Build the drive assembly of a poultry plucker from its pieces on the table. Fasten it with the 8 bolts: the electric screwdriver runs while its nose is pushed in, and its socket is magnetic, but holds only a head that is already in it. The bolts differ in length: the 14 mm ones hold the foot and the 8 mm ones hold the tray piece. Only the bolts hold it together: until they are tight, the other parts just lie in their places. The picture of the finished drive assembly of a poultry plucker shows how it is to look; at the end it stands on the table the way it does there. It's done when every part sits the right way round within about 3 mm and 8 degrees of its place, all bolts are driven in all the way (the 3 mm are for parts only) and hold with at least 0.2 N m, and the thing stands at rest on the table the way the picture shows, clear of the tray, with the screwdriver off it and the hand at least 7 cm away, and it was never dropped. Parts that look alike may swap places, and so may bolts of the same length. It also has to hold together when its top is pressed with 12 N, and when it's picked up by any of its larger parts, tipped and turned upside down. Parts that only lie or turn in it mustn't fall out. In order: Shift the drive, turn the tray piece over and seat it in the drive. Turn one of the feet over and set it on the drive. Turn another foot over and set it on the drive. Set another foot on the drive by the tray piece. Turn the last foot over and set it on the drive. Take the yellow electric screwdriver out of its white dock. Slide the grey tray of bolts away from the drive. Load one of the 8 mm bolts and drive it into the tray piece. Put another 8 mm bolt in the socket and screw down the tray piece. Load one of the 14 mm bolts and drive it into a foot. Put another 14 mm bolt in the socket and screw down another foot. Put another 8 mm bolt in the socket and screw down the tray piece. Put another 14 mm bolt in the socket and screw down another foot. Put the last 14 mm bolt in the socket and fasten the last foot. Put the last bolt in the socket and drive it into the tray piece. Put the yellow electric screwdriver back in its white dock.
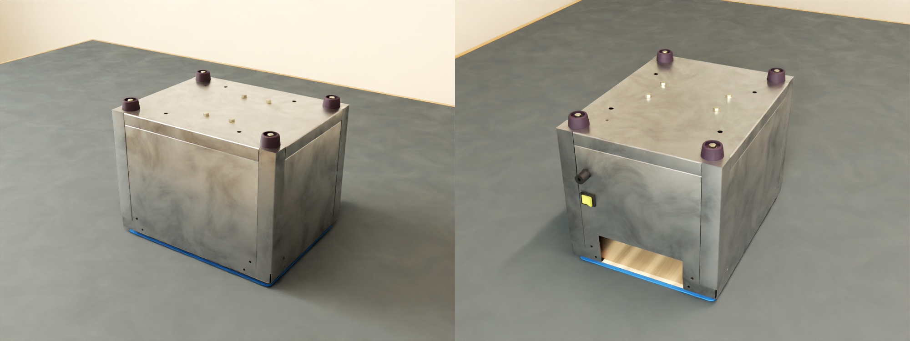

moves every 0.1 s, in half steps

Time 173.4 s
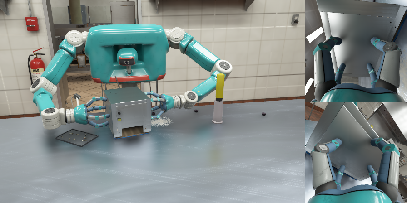C520 R450599487594500533533499406091t500448623i551500623m500552623r448500623e367585534 L493599503406500466474566571090t500552623i551500623m500448623r449500623e591576570

Rm500499501 Lm500499499
hold
Ri511500500 Li497500501
Rr506500501 Lm500500501r499500500
hold
Rm500498501 Lm500501501r499500501
Rr506500501 Li497500502m500501500
Rt500499500
Rm500498500 Lr498500501
Lm500501500
Ri512500500
hold
Rr506500501
Rt500500499i511500499 Lr497500500
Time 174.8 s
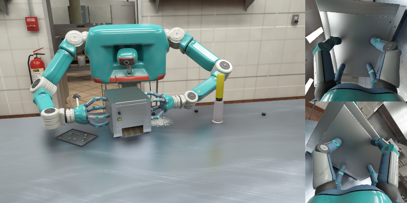C520 R450599487594501533533499406090t500448623i552500623m500551623r449500623e367585534 L493599503406500466474566571090t500552623i551500623m500448623r449500623e591575570

Li498500501
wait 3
Rm500499500 Li498500502
Ri510500499 Lr496500500
Lm500501501
Rt500500501r504500502
Rm500500501
Ri509500500 Li499500502
hold
Rr504500501
R523488516 L479492499m500501500r496500500
R523490516 L479494499501498498500
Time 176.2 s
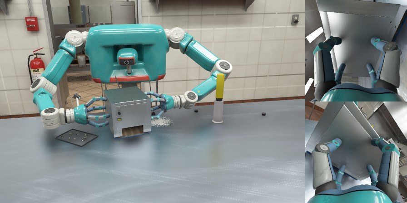C520 R450599488595501533533499405090t500448623i552500623m500551624r449500624e367585534 L493599503406500466474566571090t500552623i551500623m500448623r449500623e591576570

R521492515m500501499r503500500
L480496497
R522492514t500501499 Lr496500501
R522492514 Li499500501
L480494497
R522490514r503500501
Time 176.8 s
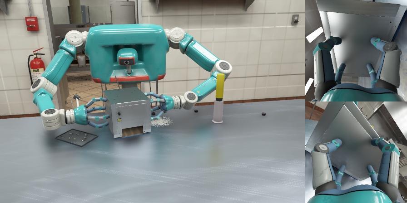C520 R450600488594500533533499406090t500449622i552500623m500552623r449500623e367585534 L492600503406500466474566571090t500552623i551500623m500448623r448500623e591576570

hold
Rt500499501i509500501m500500501 Lr497500500
Li500500501
hold
hold
Ri508500500r502500502 Li500500502r498500500
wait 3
Ri509500499r502500501
hold
hold
R522490514
Lr498500500
hold
Rm500500499
hold
Rt500501499m500499499r502500500
Li499500501r498500501
Rm500500501
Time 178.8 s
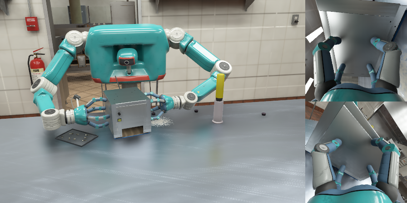C520 R450600488594500533533499406089t500449623i552500623m500551623r448500623e367585534 L492600503406500465474566571090t500552623i552500623m500448623r448500623e591576570

hold
Ri508500500r501500501
hold
Rt500499501m500501500
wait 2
Rr501500502 Li498500502
Ri508500501
hold
Rt500498500
Rt500499500r501500501 Lr499500500
hold
Rt500501500
hold
Ri509500500
Lr499500501
hold
Rr501500500
Li497500502
hold
L483490497
